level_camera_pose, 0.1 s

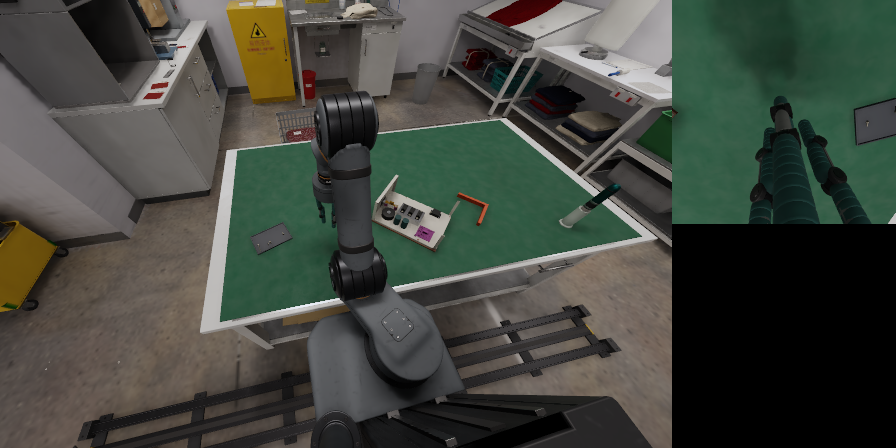R -20 650 505, 1 100 -2, -51 -1 -86, 34. Base. Camera 772, 0 80 60, 100 0 0
R495662376501600498449499414034 B500500500

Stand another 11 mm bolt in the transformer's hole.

R484667377500600499449499414034
